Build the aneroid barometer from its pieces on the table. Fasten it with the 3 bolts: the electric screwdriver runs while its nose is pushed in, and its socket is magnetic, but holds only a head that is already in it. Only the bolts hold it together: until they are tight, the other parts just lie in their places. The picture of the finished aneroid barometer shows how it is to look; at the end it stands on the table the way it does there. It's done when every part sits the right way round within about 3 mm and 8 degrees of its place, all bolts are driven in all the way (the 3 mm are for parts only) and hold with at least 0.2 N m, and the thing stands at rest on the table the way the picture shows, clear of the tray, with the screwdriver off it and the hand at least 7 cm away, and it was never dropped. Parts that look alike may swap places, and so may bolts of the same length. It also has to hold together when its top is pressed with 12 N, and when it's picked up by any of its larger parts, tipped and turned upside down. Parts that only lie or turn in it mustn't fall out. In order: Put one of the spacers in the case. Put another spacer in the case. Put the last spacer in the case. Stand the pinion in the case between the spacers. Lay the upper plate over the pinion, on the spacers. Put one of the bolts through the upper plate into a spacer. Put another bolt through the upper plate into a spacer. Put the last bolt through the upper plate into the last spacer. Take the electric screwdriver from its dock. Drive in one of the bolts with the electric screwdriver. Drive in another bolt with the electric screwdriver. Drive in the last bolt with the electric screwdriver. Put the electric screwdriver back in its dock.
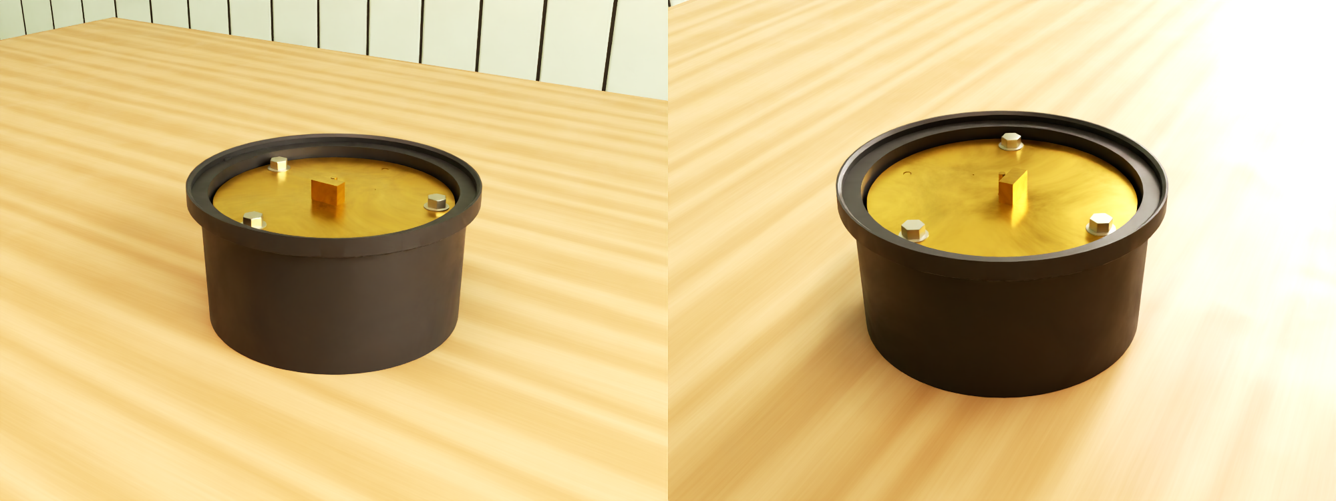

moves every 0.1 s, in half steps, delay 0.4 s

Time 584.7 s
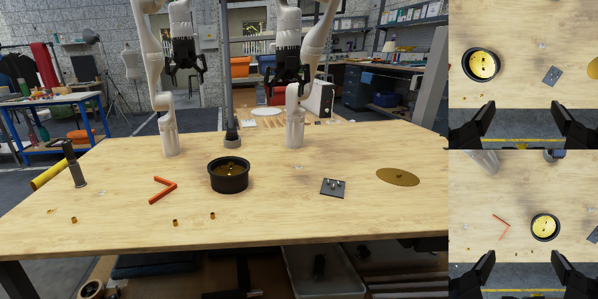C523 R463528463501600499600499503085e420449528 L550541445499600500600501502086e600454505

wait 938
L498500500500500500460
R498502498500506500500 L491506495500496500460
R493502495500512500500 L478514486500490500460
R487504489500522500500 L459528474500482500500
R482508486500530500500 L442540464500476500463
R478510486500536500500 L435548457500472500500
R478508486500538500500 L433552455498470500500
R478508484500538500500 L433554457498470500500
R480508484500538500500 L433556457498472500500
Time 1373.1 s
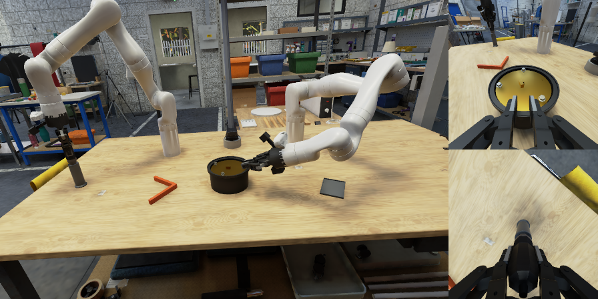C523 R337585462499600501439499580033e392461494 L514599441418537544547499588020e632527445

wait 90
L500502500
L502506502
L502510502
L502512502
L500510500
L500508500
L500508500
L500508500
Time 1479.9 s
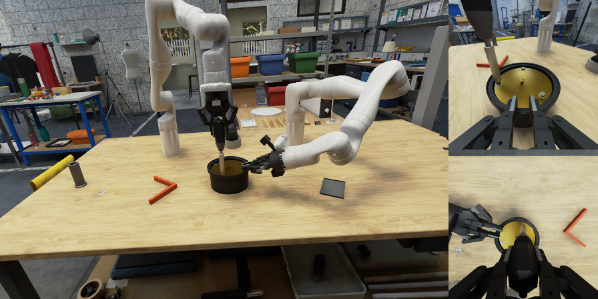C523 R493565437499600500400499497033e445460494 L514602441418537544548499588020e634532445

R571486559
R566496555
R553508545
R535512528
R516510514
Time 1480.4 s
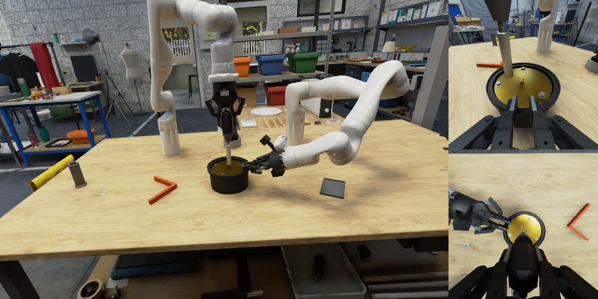C523 R504559445499600500400499497033e448459498 L514602441418537545548499588020e634532445

R504506504
R500502500
hold
hold
hold
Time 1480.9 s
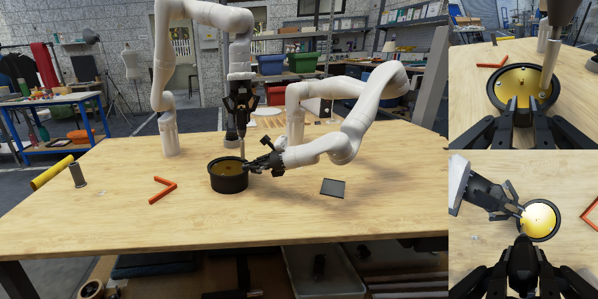C523 R514561454499600500400499497033e452460499 L514602441418537545548499588020e634532445

L502510500
hold
hold
hold
hold
hold
hold
hold
hold
hold
hold
hold
hold
hold
hold
hold
hold
hold
hold
L502512500
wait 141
R500502500
R500506498
R500512498
R500512500
R500512500
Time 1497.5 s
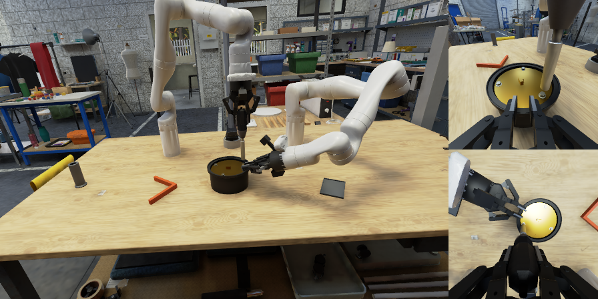C523 R514562453499600500400499497033e452460499 L514602441418537544548499588020e634532445

R500510500
R500508500
R500508500
R500508500
R500512500
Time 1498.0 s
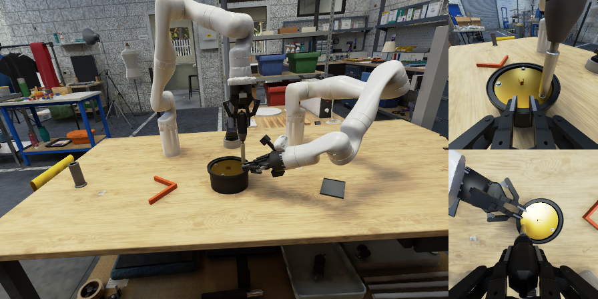C523 R514565453499600500400499497033e453460498 L514602441418537544548499588020e634532445

R498514500
R498516500
hold
R500516500
R500516502
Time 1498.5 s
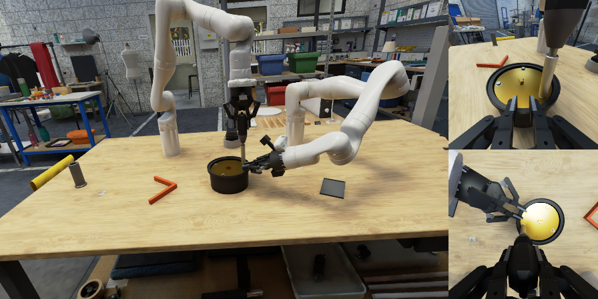C523 R514566453499600500400499497033e453461498 L514602441418537544548499588020e634532445

R500518500
hold
R500512500
R500514500
R498516500
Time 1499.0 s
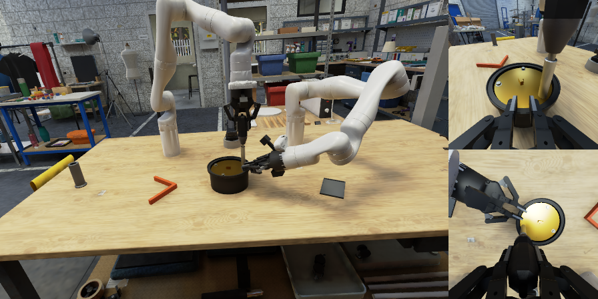C523 R514568453499600500400499497033e453461498 L514602441418537544548499588020e634532445

R498516500
R498516500
R500518500
R500518500
R498518500
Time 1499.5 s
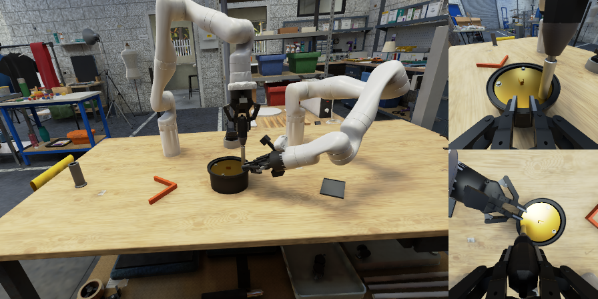C523 R514568453499600500400499497033e454461497 L514602441418537544548499588020e634532445

R498520500
hold
hold
hold
hold
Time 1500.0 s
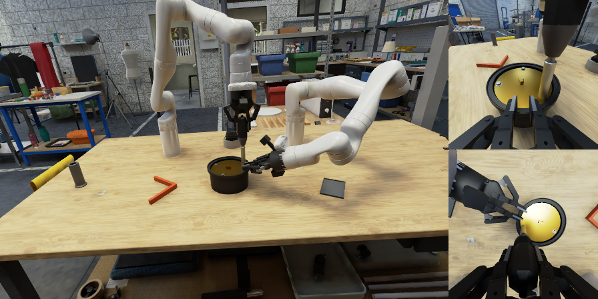C523 R514569453499600500400499497033e454461497 L514602441418537544548499588020e634532445

R498518500
hold
R498518500
hold
R498518500
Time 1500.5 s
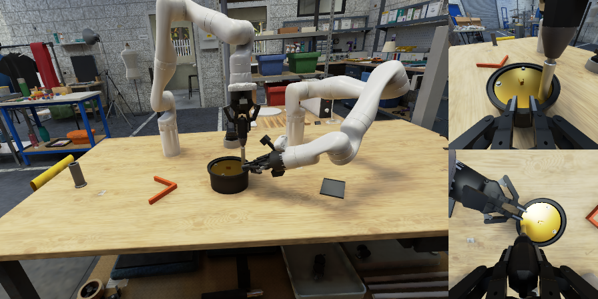C523 R514569453499600500400499497033e454461497 L514602441418537544548499588020e634532445

hold
R498518500
R500518500
hold
R500520500
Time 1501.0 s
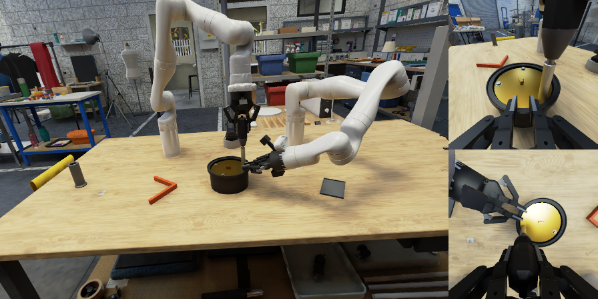C523 R514569453499600500400499497033e454461497 L514602441418537544548499588020e634532445

hold
R498520500
hold
hold
hold
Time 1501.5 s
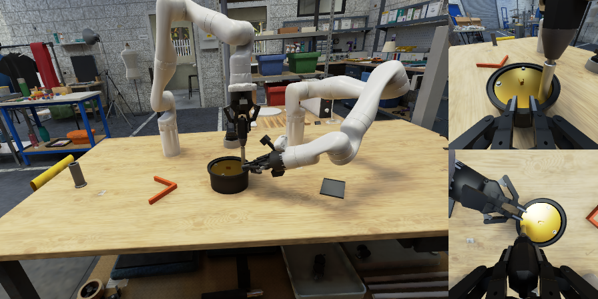C523 R514569453499600500400499497034e454461497 L514602441418537544548499588020e634532445

hold
hold
hold
hold
hold
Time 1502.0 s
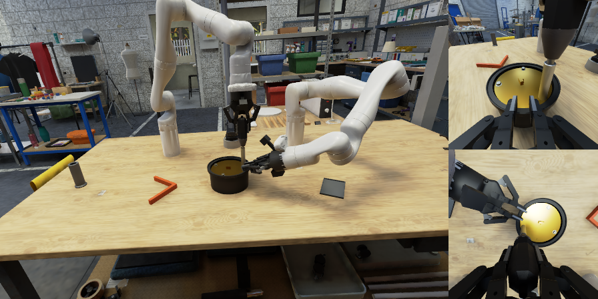C523 R514569453499600500400499497034e454461497 L514602441418537544548499588020e634532445

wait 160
R498516500
R498510500
R498502500
R500490500 L502510500
R500484500
R500482502
R500480502
R500488500
hold
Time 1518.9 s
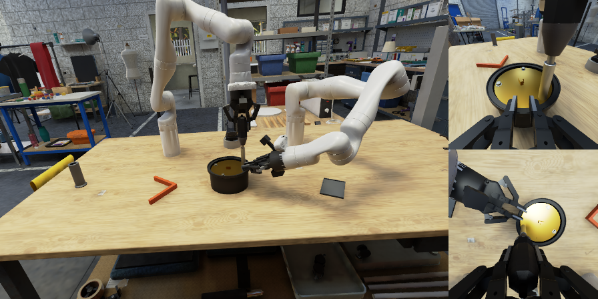C523 R514568453499600500400499497034e454461497 L514602441418537544548499588020e634532445

hold
hold
hold
hold
hold
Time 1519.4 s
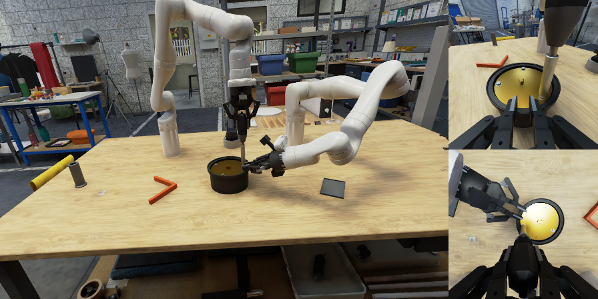C523 R514566453499600500400499497034e453460498 L514602441418537544548499588020e633532445

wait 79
L502508500
hold
hold
hold
hold
hold
hold
hold
hold
hold
hold
hold
hold
hold
hold
hold
hold
hold
hold
hold
hold
hold
hold
hold
hold
hold
hold
hold
hold
hold
hold
hold
hold
hold
hold
hold
hold
hold
hold
hold
hold
hold
hold
hold
hold
hold
hold
hold
hold
hold
hold
hold
hold
hold
hold
hold
hold
hold
hold
hold
hold
hold
hold
hold
hold
hold
hold
hold
hold
hold
hold
hold
L502510500
hold
hold
hold
hold
hold
hold
hold
hold
hold
hold
hold
hold
hold
hold
hold
hold
hold
hold
hold
hold
hold
hold
hold
hold
hold
hold
hold
hold
hold
hold
R500494500
R498488500
R490480497
R473476493 L502506500
R446476484 L502498500
R425480478 L502484500
R411482473500502500500 L500464500
R409482476 L500448500
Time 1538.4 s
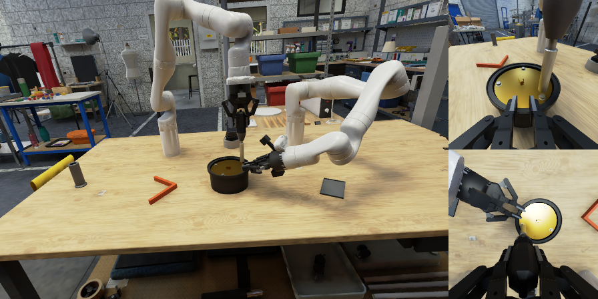C523 R511563453499600500400499497034e451459499 L514602441418537544548499588020e634532445

R405484478 L508444503498504496500
R406486482 L521448506495512490500
R406484482 L536454512490520485500
R406484482 L546462515486526481500
R404486484 L550464517484528480500
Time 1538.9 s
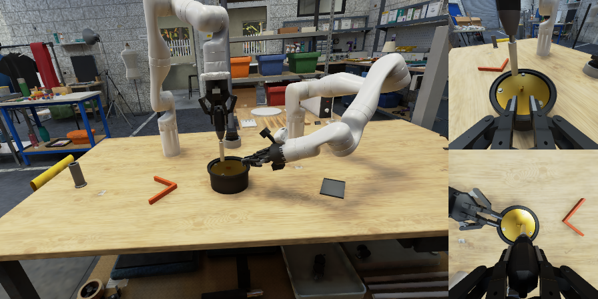C523 R489558446499600500400499498034e439455504 L515593442419538545548499588020e634524447

R404488488 L550466517484530480500
R404486490 L550466517484530480500
R403488494 L552468517484530482500
R403490496 L550470517482530482500
R401492499 L552472515480530484500
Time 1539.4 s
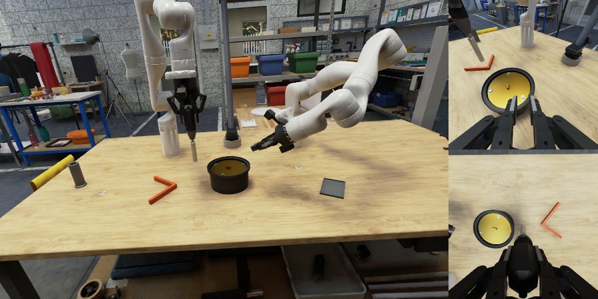C523 R463555442499600500400499498034e429452510 L527582445438556554566501575020e627505452

R401492499 L552472517478530484500
R401492499 L554474516478530484500
R402492503 L552474517478530486500
R402494507 L552476515479530488500
R405494510498500500500 L552478515477530488500
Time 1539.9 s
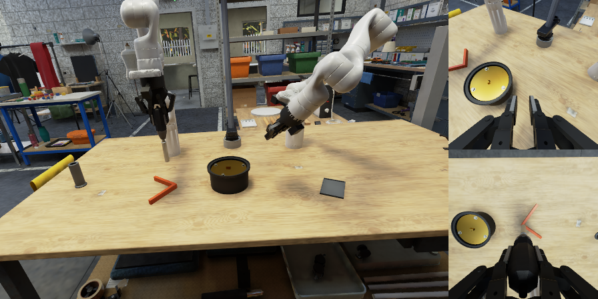C523 R437553441499600500400499498034e423450515 L541574449462574556583501556020e621491459

R405494512 L552480517475530491500
R403494514 L550482517475528491500
R403496516 L550482515475528493500
R403498516 L548482515475530495500
R403498518 L552484515475528495500
